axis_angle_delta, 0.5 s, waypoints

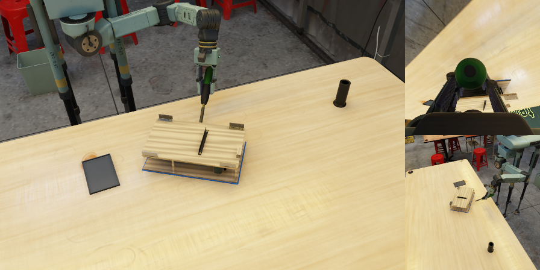R 559 379 850, 32 -17 -93, 59 81 6, 30. Base. Camera 1669 -11 1713, -69 23 -68, 34 94 -3

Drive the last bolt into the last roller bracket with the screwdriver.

position: 1.8 -1.1 0.1; rotation: -0.03 -1.00 -0.01 0.1; gripper: 0.1
